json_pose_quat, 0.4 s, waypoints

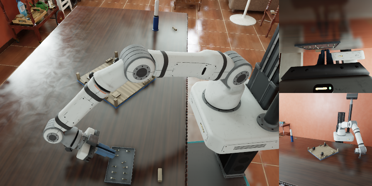R 545 183 36, -83 16 -54, -19 -98 -1, 5. Base. Camera 486 645 776, -8 -73 -68, -99 10 0
{"arm": {"position": [0.545, 0.183, 0.036], "rotation": [0.047, -0.873, 0.080, 0.479], "gripper": 0.005}, "base": [0.000, 0.000, 0.000]}

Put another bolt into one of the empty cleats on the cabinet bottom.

{"arm": {"position": [0.562, 0.115, 0.050], "rotation": [0.012, -0.922, 0.018, 0.387]}, "base": [0.000, 0.000, 0.001]}
